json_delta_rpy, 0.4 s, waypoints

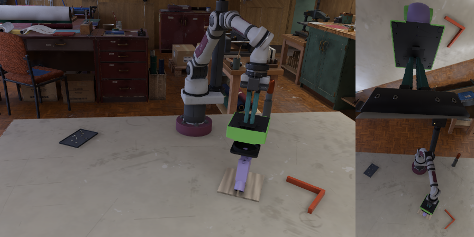R 492 72 266, 11 -7 -99, 47 88 0, 7. Camera 1390 -289 674, -91 14 -40, 14 99 3

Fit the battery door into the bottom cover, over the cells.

{"arm": {"position": {"x": 0.2, "y": -0.5, "z": -3.4}, "rotation": {"roll": 2.5, "pitch": 4.8, "yaw": 0.1}, "grip": 0.00}}
